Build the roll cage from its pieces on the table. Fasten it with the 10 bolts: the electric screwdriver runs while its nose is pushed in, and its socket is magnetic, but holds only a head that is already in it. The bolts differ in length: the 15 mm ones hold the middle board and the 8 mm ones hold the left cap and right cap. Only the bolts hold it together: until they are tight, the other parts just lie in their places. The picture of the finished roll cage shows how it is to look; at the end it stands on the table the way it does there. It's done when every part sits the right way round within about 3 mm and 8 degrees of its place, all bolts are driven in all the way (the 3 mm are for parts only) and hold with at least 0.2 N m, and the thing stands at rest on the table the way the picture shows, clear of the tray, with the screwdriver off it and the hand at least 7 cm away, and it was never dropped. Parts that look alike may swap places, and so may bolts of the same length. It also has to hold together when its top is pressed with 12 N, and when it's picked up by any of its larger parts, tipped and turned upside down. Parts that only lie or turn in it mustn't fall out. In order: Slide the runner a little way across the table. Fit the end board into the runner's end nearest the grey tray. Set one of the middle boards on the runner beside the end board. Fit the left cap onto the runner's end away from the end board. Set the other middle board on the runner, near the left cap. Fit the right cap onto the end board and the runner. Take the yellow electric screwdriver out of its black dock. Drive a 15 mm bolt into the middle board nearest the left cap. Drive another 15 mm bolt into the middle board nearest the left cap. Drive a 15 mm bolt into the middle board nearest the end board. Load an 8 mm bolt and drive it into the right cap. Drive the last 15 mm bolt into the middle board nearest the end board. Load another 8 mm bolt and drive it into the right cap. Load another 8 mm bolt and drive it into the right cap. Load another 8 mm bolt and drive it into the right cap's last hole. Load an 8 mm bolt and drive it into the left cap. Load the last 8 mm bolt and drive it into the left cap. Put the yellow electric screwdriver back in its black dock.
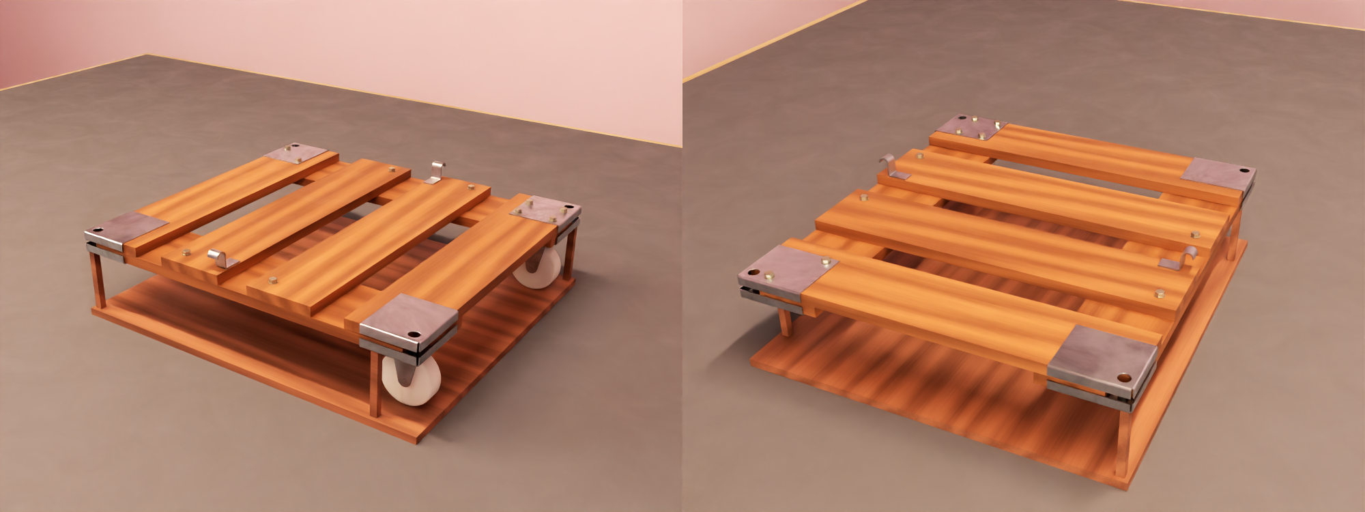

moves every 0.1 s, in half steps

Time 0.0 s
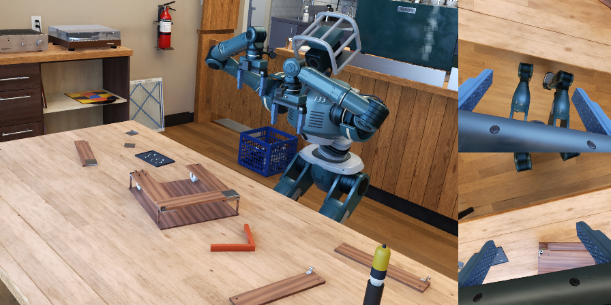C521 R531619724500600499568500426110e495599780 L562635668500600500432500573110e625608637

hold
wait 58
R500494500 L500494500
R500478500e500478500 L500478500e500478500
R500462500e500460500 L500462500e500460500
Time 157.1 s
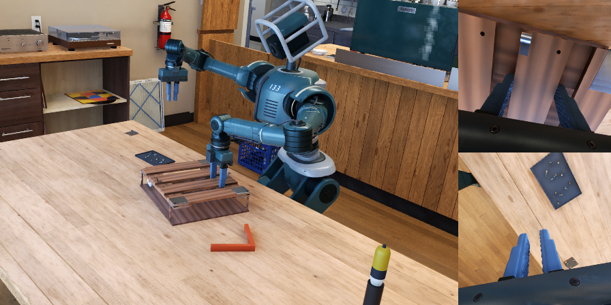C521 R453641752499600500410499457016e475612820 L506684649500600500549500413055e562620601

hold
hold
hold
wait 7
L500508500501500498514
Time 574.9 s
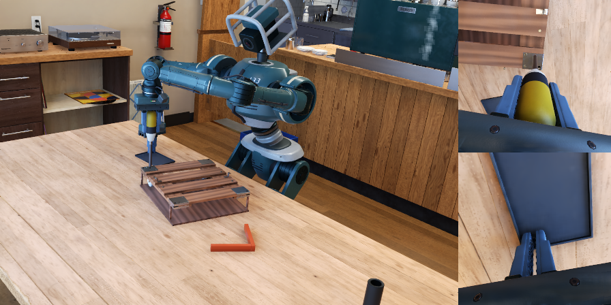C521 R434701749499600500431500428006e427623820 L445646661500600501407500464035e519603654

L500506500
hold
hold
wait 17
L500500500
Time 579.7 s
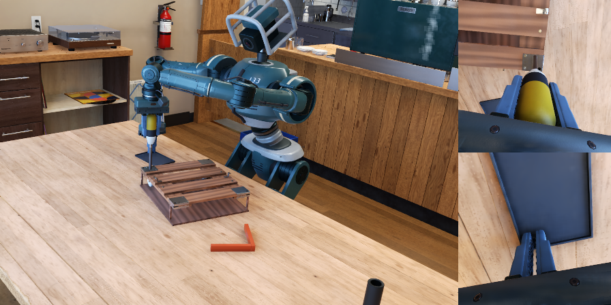C521 R434701749499600500431500428006e427623820 L445649662500600501407500464035e519604654

L500512500
L500514500
hold
L499510498
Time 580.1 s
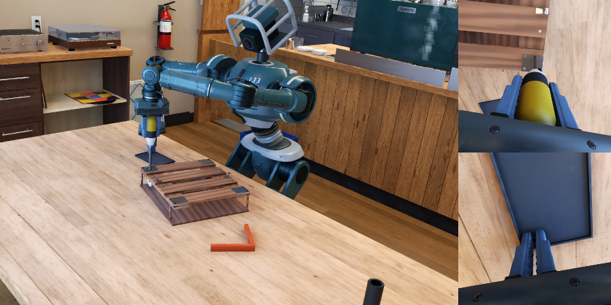C521 R434701749499600500430499428006e427623820 L445650661500600501407500464035e519605653

hold
L502510499
hold
L502510501
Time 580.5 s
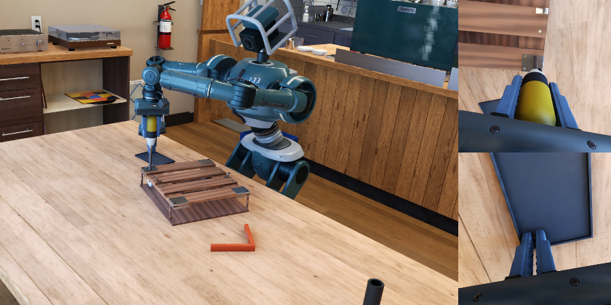C521 R434701749499600500430499428006e427623820 L445650661499600501407499464035e519605653

L501510502501500498500
hold
L499510502
L498510501
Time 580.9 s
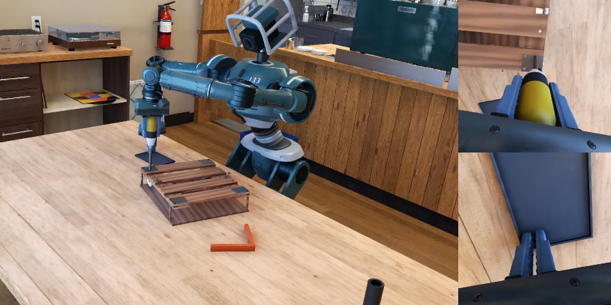C521 R434701749499600500430499428006e427623820 L445650662499600500407500464035e519605653

L500510500
hold
hold
hold
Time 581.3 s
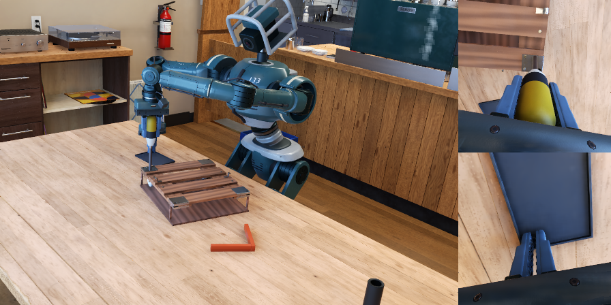C521 R434701749499600500430499428006e427623820 L445650661500600501407500464035e519605653

L500510500
hold
hold
hold
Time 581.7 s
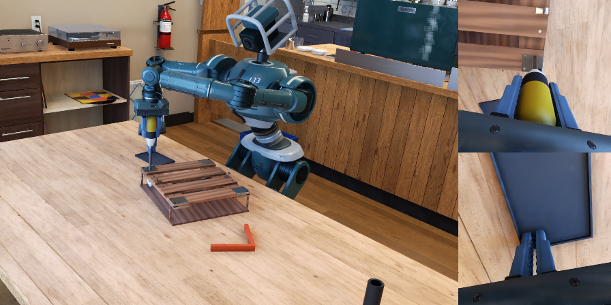C521 R434701749499600500430499428006e427623820 L445650661500600501407500464035e519605653

hold
L500512500
hold
hold
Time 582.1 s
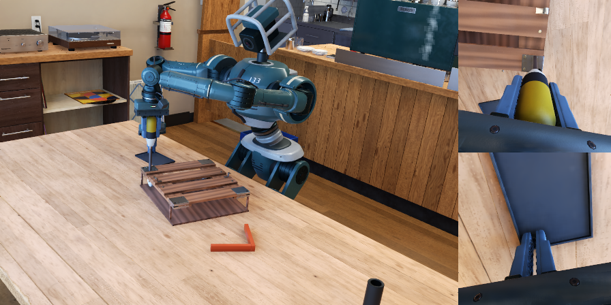C521 R434701749499600500430499428006e427623820 L445651661500600501407500464035e519605653

hold
R500500500
R500496500
R499488498
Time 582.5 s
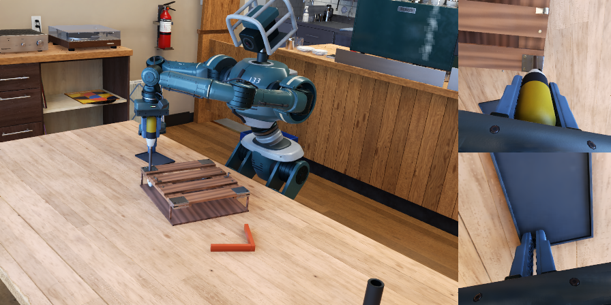C521 R434700749499600500430500428006e427623820 L445651661500600501407500464035e519605653

R499480496
R502482493
R503486489 L502510501
R504498486 L501512502
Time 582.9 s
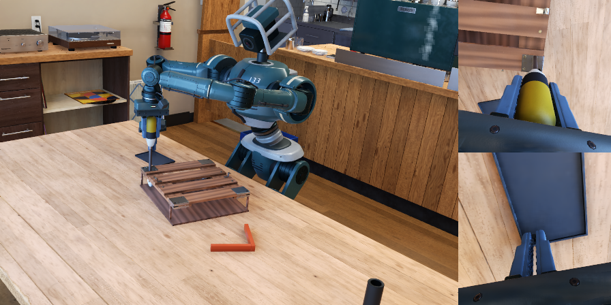C521 R434697748499600500430499428006e426622820 L445651661500600501407500463035e519605653

R505508488
R502516493 L500510500
R499518498
R500514500
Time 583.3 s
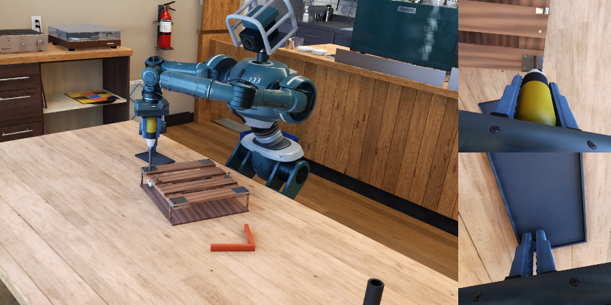C521 R435699746499600500430500428006e426623817 L445651661500600501407500464035e519605653

R502510499500500500514
R499504498500500500505
R499502498 L500512500
hold
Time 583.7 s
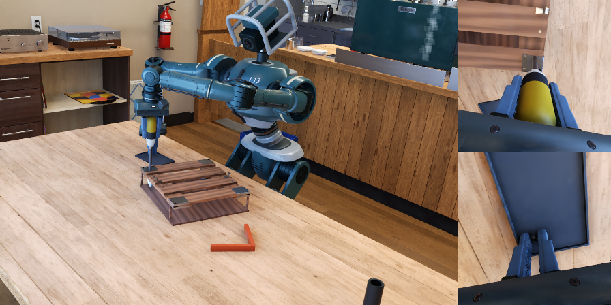C521 R435700746499600500430500428011e425623817 L445651661500600501407500464035e519605653

R500500500
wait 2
R500498500
R499494498
R498484501
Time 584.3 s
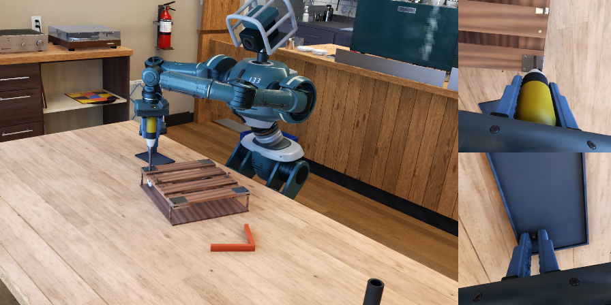C521 R435700746499600500430500428011e425623817 L445651661500600501407500464035e519605653

R496476501500500500503
R495472504
R493470506500500500496
R494474508
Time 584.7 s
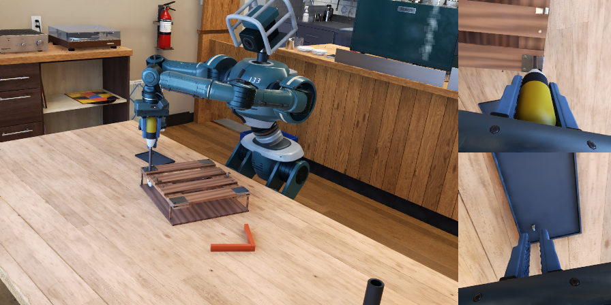C521 R434693747499600500430499428014e426621819 L445651661500600501407500464035e519605653

R494482508
R495492504
hold
hold
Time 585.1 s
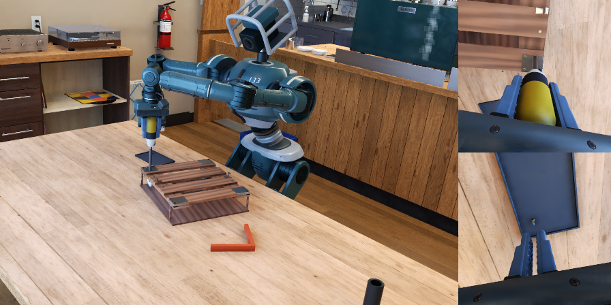C521 R433692748499600500430499428007e427621821 L445651661500600501407500464035e519605653

R500500500
hold
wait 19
R499504498
R499510498
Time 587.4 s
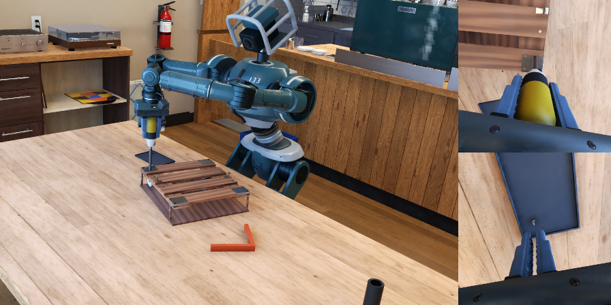C521 R433692748499600500430499428007e427621821 L445651661500600501407500464035e519605653

R498516499
R498520499
R500524500500498500500
R500524500
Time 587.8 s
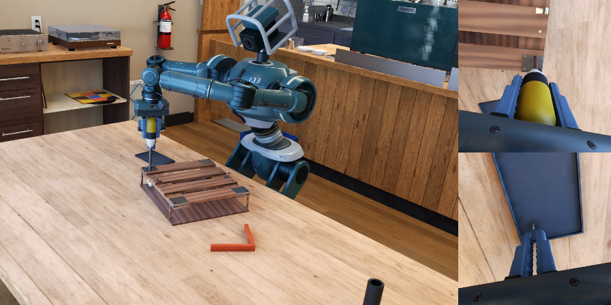C521 R434696748499600500431499428007e427622820 L445651661500600501407500464035e519605653

R500520500
R498512501
R500506500
hold
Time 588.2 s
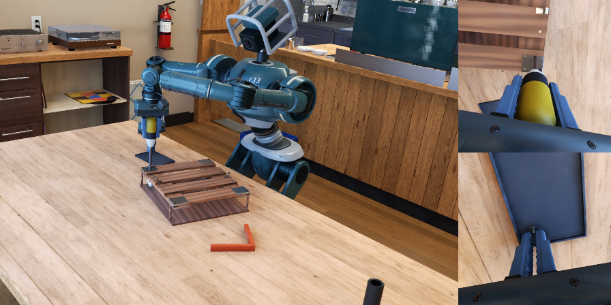C521 R433698748499600500431499428007e427623820 L445651661500600501407500464035e519605653

hold
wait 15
R498506499
R498510499
R500510500
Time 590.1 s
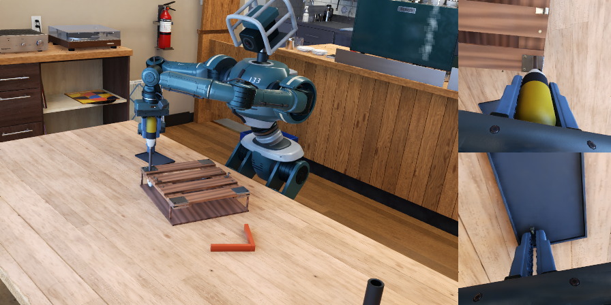C521 R433699748499600500431499428007e426623819 L445651661500600501407500464035e519605653

R500508500
R500506500
hold
hold
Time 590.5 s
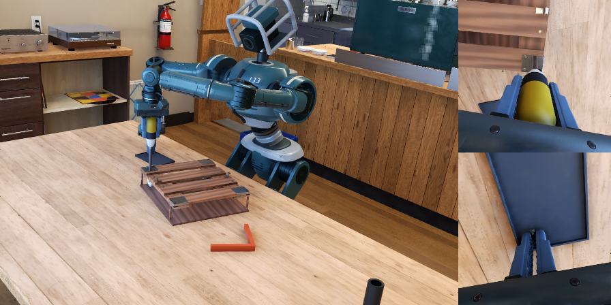C521 R433700748499600500431499427007e426623819 L445651661500600501407500464035e519605653

R500500500500500500493
hold
hold
hold
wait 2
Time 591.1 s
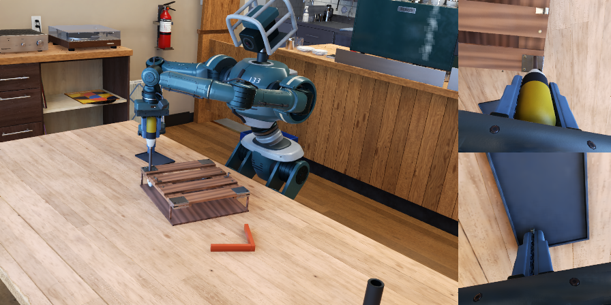C521 R433700748499600500431499427002e426623819 L445651661500600501407500464035e519605653

hold
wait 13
R500496500
R500488500
R501474498499500498500
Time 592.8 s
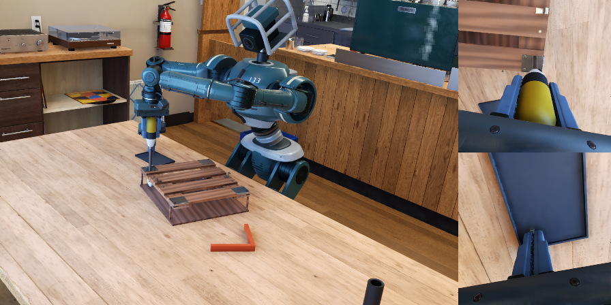C521 R433699748499600500431499427002e426623820 L445651661500600501407500464035e519605653

R502464491497500497500
R508460479488500489500e502484508
R516460462480502481500
R527468442468502470500
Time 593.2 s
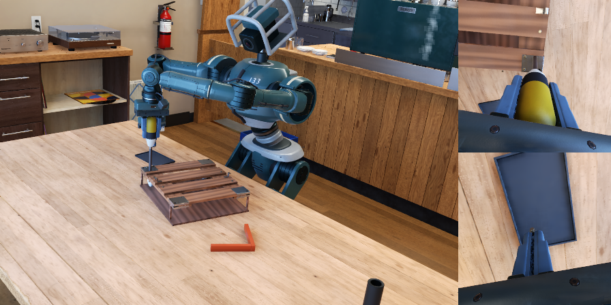C521 R435691743506599492431498428002e427621821 L445651661500600501407500464035e519606653

R535478425462502461500
R539486418457502458500
R540486414454502455500
R539484412453504453500
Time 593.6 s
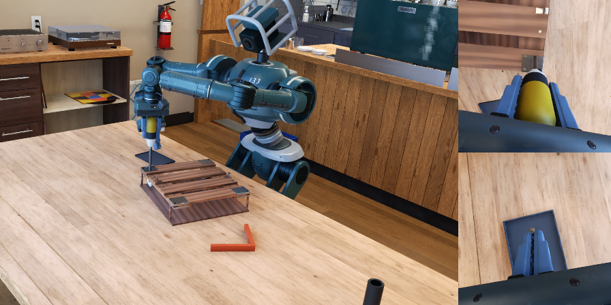C521 R444687725537584460429498429002e427623820 L445651661500600501407500464035e519606653

R537482412453504453500
R538478410453502453500
R537476406451502452500
R532478416456504456500
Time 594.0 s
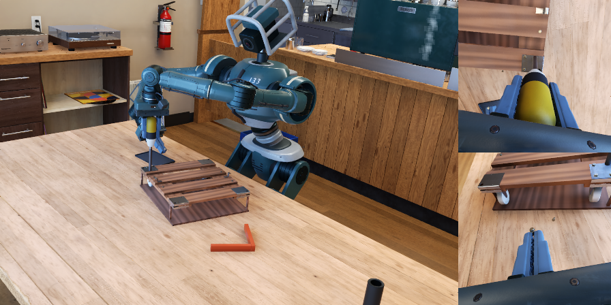C521 R451682708558554439428499431002e425632814 L445651661500600501407500464035e519606653

R525482435465504464500
R517488458476502476500
R511494474485502484500e503526482
R504498486491502492500
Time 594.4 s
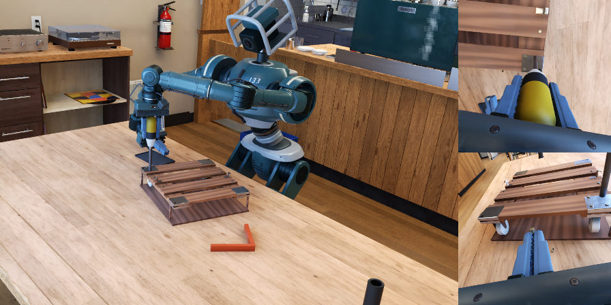C521 R456679698565528429426500432002e426642808 L445651661500600501407500464035e519605653

hold
hold
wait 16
L500508500
L500504500
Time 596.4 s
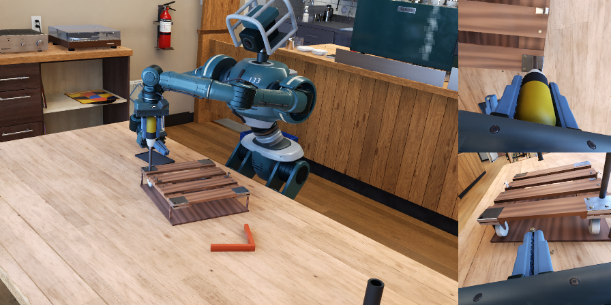C521 R455679698565528429426499432002e426642808 L445651661500600501407500464035e519605653

L500494500
L501482502
L504468505
L508452512
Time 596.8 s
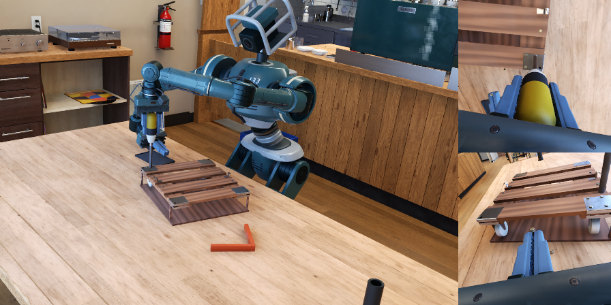C521 R455679698565528429426500432002e426642808 L445646662500600501407501464035e519604654

L510456528
R500500500 L513464544
L519474565
L527480586
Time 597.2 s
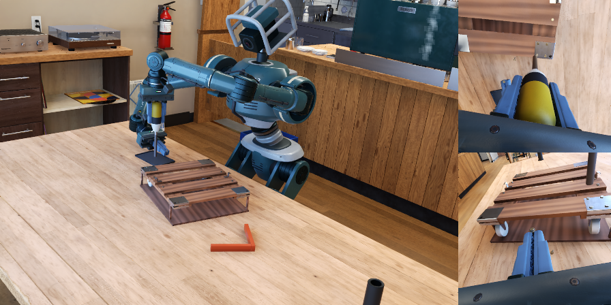C521 R455679698565528429426500432002e426642808 L449639673500600501407500464035e520599654

L529488594
L524494591
L521500581
L519504574
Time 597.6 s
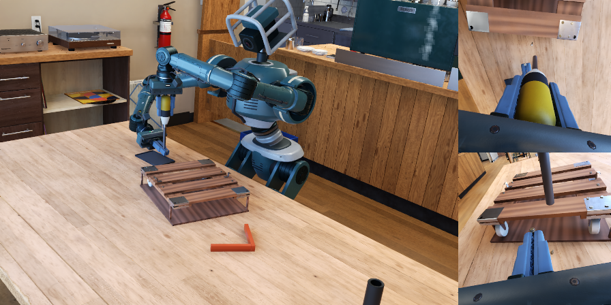C521 R455679698565528429426499432002e426642808 L454639691500600501407501464035e519598656

L516508556
L511512537
L506514519
L500510508
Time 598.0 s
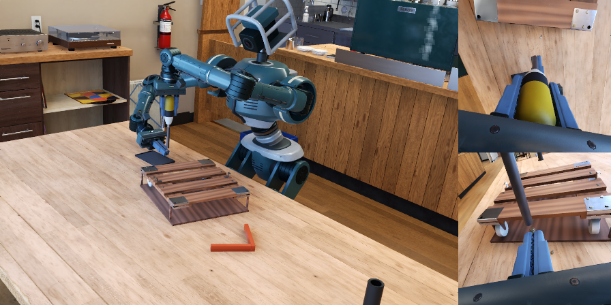C521 R455679698565528429426499432002e426642808 L456642698500600501407501464035e518598657

hold
L500500500
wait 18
L499502498
L498506499
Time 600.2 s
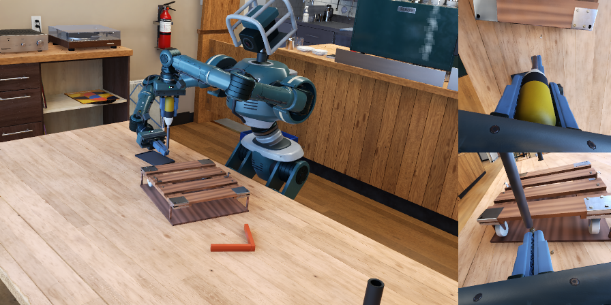C521 R455679698565528429426499432002e426642808 L456642698500600501407501464035e518599657

L498506499
L498504499
L499504498
L502504499
